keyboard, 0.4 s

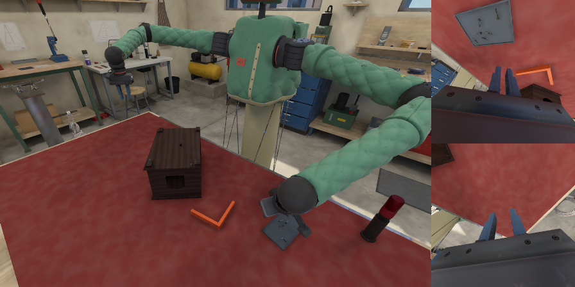R -489 392 1026, 1 100 0, -100 1 -8, 30. L 188 545 414, -4 88 47, -96 9 -25, 11. Base. Camera 1434, 1 56 83, 100 -1 0

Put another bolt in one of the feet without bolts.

L> d69 f44 s29 i10 e2 j6
